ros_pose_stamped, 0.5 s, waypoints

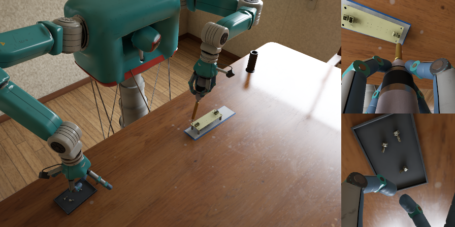R 353 -478 43, -1 1 -100, -52 85 1, 10, tips 0 -12 111, 96 0 109, 0 12 111, -96 0 109. L 412 9 180, -1 -22 -98, 88 -46 9, 27, tips 0 21 121, 20 0 122, 0 -19 122, -20 0 122. Base. Camera 917 -643 816, -52 52 -67, 70 71 1
right_pose: {position: {x: 0.3530, y: -0.4784, z: 0.0426}, orientation: {x: 0.273, y: -0.962, z: -0.005, w: 0.001}}
right_gripper: {position: 0.0102}
right_thumb: {thumb_x: 0.0000, thumb_y: -0.0119, thumb_z: 0.1110}
right_index: {index_x: 0.0957, index_y: 0.0000, index_z: 0.1089}
right_middle: {middle_x: 0.0000, middle_y: 0.0117, middle_z: 0.1114}
right_ring: {ring_x: -0.0962, ring_y: 0.0000, ring_z: 0.1086}
left_pose: {position: {x: 0.4118, y: 0.0085, z: 0.1799}, orientation: {x: 0.851, y: 0.513, z: -0.062, w: 0.090}}
left_gripper: {position: 0.0266}
left_thumb: {thumb_x: 0.0000, thumb_y: 0.0206, thumb_z: 0.1213}
left_index: {index_x: 0.0201, index_y: 0.0000, index_z: 0.1222}
left_middle: {middle_x: 0.0000, middle_y: -0.0194, middle_z: 0.1224}
left_ring: {ring_x: -0.0196, ring_y: 0.0000, ring_z: 0.1224}
base: {forward: 0.0000, left: 0.0000, turn_left: 0.000}

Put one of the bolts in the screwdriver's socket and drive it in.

right_pose: {position: {x: 0.3516, y: -0.4816, z: 0.0265}, orientation: {x: 0.275, y: -0.962, z: -0.002, w: 0.002}}
right_gripper: {position: 0.0101}
right_thumb: {thumb_x: 0.0000, thumb_y: -0.0115, thumb_z: 0.1117}
right_index: {index_x: 0.0959, index_y: 0.0000, index_z: 0.1086}
right_middle: {middle_x: 0.0000, middle_y: 0.0115, middle_z: 0.1109}
right_ring: {ring_x: -0.0960, ring_y: 0.0000, ring_z: 0.1081}
left_pose: {position: {x: 0.4118, y: 0.0086, z: 0.1807}, orientation: {x: 0.852, y: 0.513, z: -0.062, w: 0.089}}
left_gripper: {position: 0.0121}
left_thumb: {thumb_x: 0.0000, thumb_y: -0.0042, thumb_z: 0.1062}
left_index: {index_x: -0.0220, index_y: 0.0060, index_z: 0.0822}
left_middle: {middle_x: 0.0000, middle_y: 0.0175, middle_z: 0.0904}
left_ring: {ring_x: 0.0224, ring_y: 0.0070, ring_z: 0.0824}
